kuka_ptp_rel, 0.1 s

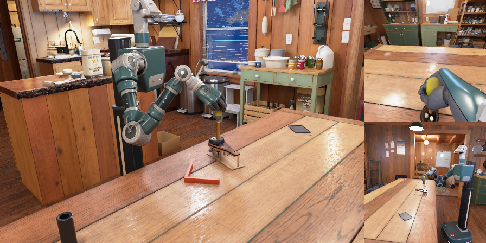R joints 27 27 -12 129 28 -96 72, 527 -121 221, 26 53 -81, 88 -47 -2, 0, tips 14 41 123, 25 46 123, 8 48 122, -10 44 55, -22 42 50. Torso joints 655. Base. Camera 966 -1268 558, -46 83 -30, 88 47 -4

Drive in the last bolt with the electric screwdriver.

PTP_REL {A1 0.12, A2 -0.04, A3 -0.01, A4 0.00, A5 0.03, A6 -0.12, A7 0.03}
